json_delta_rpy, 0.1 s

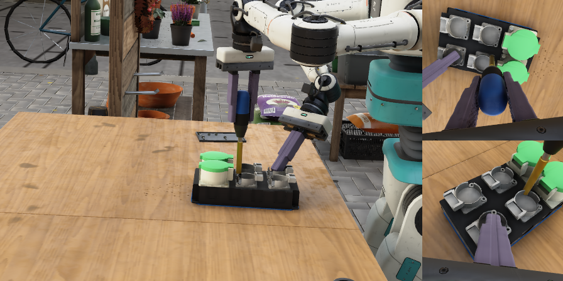R 349 117 827, 42 57 -71, 80 -60 0, 0. L 447 144 958, 1 -6 -100, 88 47 -2, 36. Base. Camera 337 1789 1363, 10 -96 -27, -99 -12 6

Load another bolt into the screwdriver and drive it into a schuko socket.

{"left": {"grip": 0.21}}
